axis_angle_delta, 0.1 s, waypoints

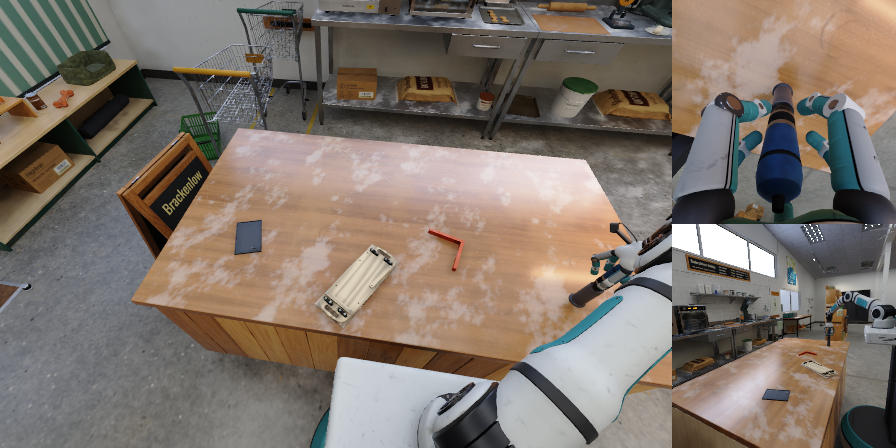R 525 -519 147, 0 0 -100, -55 -84 0, 58, tips 0 -37 147, 36 -12 146, 22 30 146, -22 30 146, -35 -12 147. Base. Camera 17 195 900, 61 9 -78, 15 -99 0

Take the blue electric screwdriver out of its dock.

position: 0.0 0.0 -0.7; rotation: 0.57 -0.82 0.00 0.5; gripper: 2.7; thumb: 0.0 1.6 -0.6; index: -2.1 0.7 -0.8; middle: -1.3 -1.8 -0.9; ring: 1.3 -1.8 -0.9; little: 2.1 0.7 -0.9
base: 0.0 0.0 0.0
